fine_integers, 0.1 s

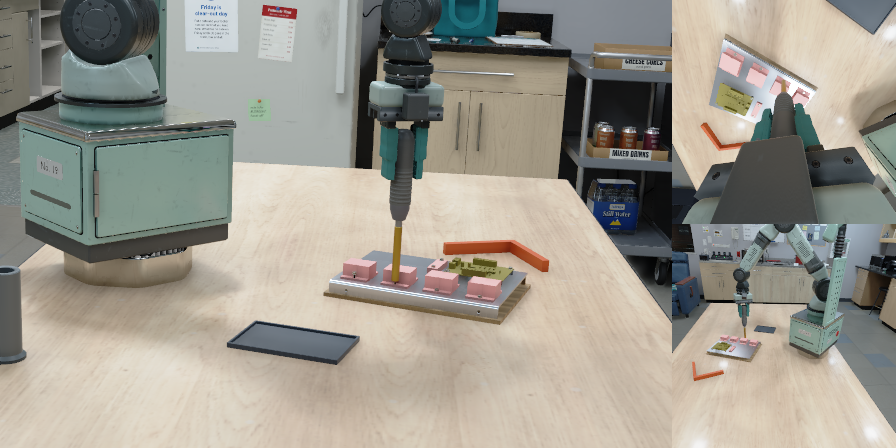R 353 229 198, -1 1 -100, -41 -91 0, 31. Camera 1439 -890 502, -71 66 -24, 67 74 4
35295,22891,19753,-30684,6509,204,3108

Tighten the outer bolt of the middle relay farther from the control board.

35293,22888,19453,-30658,6511,193,0
